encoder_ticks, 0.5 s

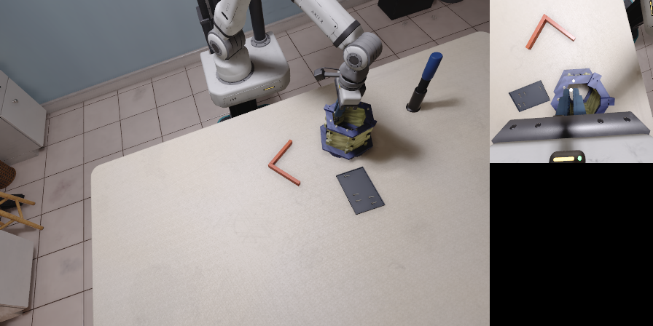R joints -32 27 94 -6 68 138, 511 255 193, -7 -15 -99, -97 25 3, 6. Torso joints 419. Base. Camera 1062 -42 937, -53 -2 -85, 23 96 -17
1687,2350,3118,1984,2818,3624,6,419,0,0,2048

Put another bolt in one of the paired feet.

1604,2377,3149,1905,2903,3766,0,419,0,0,2048
